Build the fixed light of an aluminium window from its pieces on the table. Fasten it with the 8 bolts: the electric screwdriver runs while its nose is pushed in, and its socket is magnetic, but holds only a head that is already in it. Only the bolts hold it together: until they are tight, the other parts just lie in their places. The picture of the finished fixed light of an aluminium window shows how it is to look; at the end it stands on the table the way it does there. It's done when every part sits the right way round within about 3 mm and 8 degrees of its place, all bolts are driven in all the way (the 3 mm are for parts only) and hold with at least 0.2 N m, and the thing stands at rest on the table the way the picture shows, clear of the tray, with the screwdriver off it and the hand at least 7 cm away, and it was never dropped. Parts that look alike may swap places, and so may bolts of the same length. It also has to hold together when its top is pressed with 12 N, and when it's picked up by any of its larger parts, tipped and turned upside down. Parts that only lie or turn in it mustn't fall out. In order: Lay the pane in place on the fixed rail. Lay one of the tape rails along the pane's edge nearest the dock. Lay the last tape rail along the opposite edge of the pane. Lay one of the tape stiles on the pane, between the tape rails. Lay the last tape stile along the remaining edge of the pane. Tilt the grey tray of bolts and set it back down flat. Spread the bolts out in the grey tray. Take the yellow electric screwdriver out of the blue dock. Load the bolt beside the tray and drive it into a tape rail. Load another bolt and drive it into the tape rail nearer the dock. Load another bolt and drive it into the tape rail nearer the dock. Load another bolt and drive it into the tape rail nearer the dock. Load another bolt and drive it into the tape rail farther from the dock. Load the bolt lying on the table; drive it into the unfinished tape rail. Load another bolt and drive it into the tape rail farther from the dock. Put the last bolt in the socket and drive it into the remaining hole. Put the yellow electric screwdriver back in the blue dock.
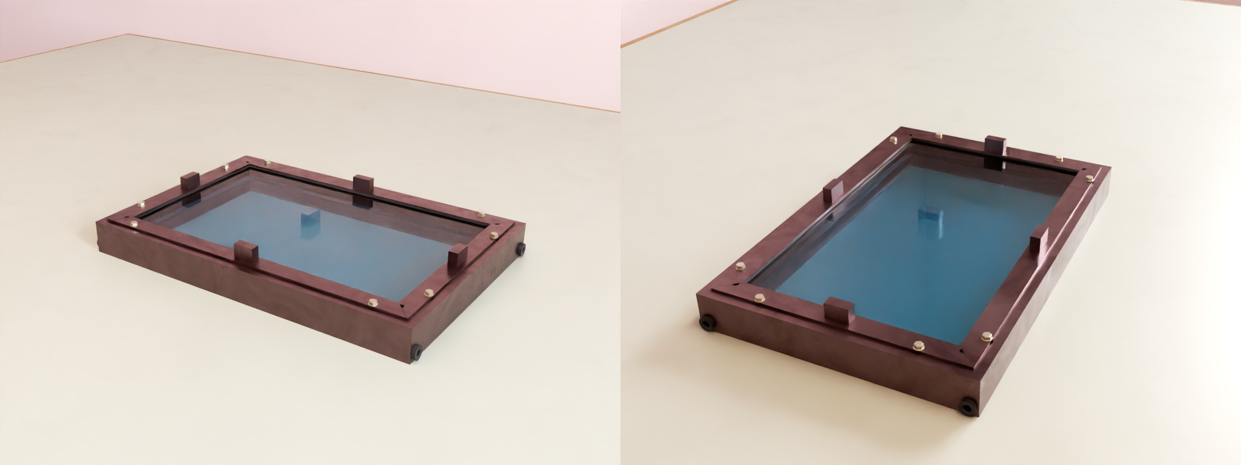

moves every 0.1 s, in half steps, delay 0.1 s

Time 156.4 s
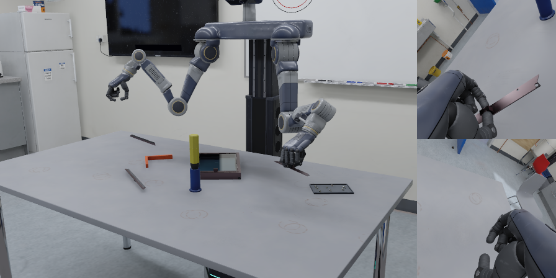C514 R393577757501600500405500467009t517530606i518564608m506543574r490541565l478539559e463586772 L571618620495600497592506539000t518465606i519446608m506456569r490459562l478460556e587594701

L455506598501546502500
L452506598501544502500
L453508600503544500500
L453508600503544500500
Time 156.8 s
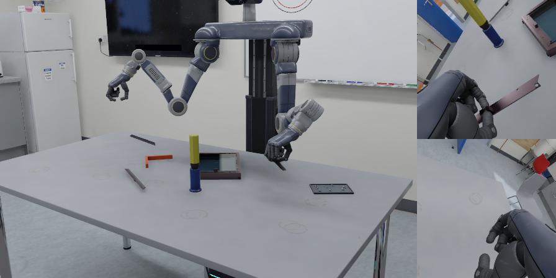C514 R393577757501600500405500467009t517530606i518564608m506543574r490541565l478539559e463586772 L561619641494600499600506507000t518465606i519446608m506456569r490459562l478460556e586597712

L455508598501544502500
L453508597501544502500
L455510596501544502500
L455510595501544502500
